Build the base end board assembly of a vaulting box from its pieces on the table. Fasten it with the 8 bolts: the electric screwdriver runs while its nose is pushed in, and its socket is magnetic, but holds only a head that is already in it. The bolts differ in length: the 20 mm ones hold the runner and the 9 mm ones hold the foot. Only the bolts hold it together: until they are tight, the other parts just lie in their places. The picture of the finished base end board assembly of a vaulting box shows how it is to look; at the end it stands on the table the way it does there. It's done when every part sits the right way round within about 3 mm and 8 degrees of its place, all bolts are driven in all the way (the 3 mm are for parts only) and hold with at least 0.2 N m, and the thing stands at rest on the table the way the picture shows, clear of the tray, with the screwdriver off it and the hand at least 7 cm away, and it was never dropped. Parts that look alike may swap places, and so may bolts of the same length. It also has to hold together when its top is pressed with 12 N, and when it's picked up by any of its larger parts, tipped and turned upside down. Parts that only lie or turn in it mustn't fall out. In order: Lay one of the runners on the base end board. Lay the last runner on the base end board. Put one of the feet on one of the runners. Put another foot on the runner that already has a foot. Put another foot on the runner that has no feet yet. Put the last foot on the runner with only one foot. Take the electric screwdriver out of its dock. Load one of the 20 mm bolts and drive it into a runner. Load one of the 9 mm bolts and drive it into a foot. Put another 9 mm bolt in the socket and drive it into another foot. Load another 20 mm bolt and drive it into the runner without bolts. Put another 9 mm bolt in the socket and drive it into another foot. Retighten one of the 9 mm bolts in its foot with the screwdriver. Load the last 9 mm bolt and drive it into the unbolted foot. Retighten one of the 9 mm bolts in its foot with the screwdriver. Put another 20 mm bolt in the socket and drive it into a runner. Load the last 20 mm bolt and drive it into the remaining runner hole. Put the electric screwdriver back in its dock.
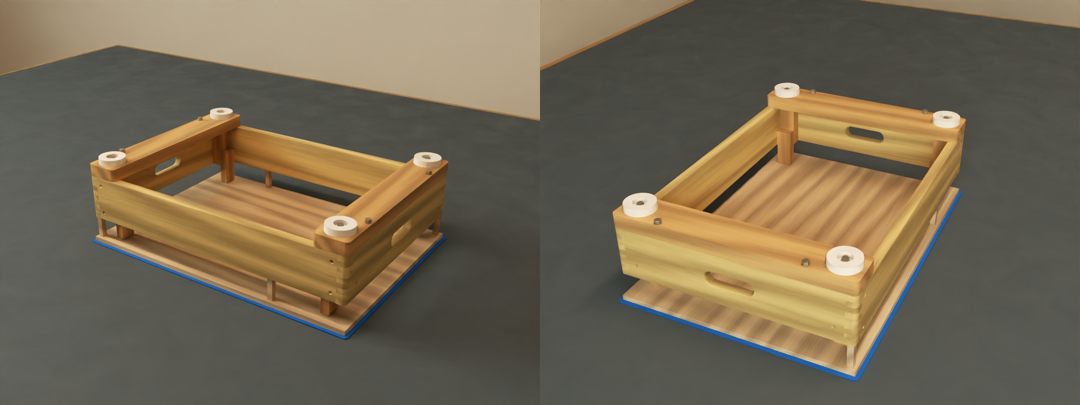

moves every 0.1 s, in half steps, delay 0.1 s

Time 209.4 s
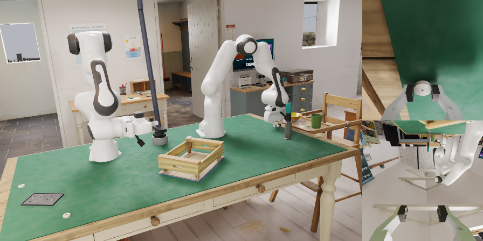C516 R465588583592501540460500592048e388496633 L658654746501600500408501460027e598512718

L501482498
hold
L500500500
hold
hold
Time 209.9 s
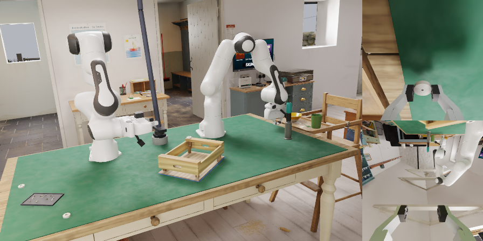C516 R465588583592501540460500592048e388496633 L658651746501600500408501460027e596510718

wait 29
R509500503500500500503 L500492500
R526500511 L499474497
R546500520 L489460483499500504500
R566500530500500500494 L468454459496500511500
R578500536500500500493 L447458439494500517500
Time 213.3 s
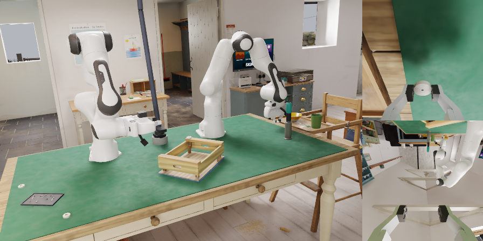C516 R472588586592501540460500592051e390496634 L657645743499600499408499460027e588505718

R583500540 L432464427491500520500
R578500538 L424470420490500522500
R568500535 L425472418490500522500
R555500526 L425472418490500522500
R540500518 L425470417489500524500
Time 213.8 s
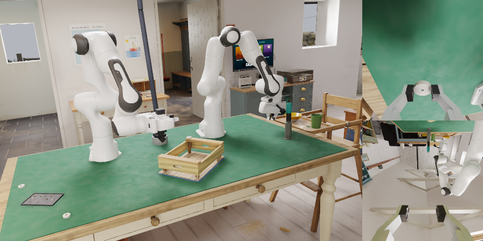C516 R492588595592500540460500592044e395497634 L638636724482598492410480460027e571497723

R524500511 L425468417489500524500
L425468418489502524500
L427470419490502522500
L429472418490500522500
L431472419490500522500
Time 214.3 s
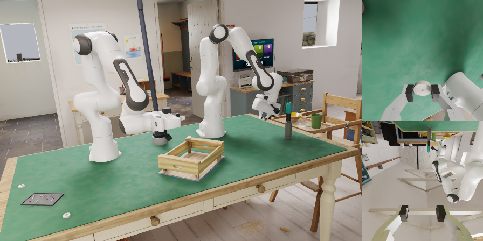C516 R496588597592501540460500592044e396497634 L619629703463592484416460463027e559494729

L428472422488500523500
L426470421488500523500
L427466417489500524500
L430466416490500522500
L431468419488500521500
